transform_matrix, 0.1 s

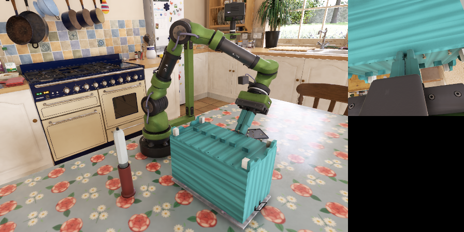R 358 102 193, 7 -63 -77, 99 10 1, 6. Camera 718 -415 500, -75 53 -39, 59 80 -5
matrix: -0.074 0.995 0.071 0.358 0.766 0.102 -0.634 0.102 -0.638 0.007 -0.770 0.193; gripper: 0.006

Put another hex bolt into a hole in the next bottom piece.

matrix: -0.073 0.995 0.067 0.356 0.767 0.099 -0.634 0.101 -0.638 0.005 -0.770 0.191; gripper: 0.000
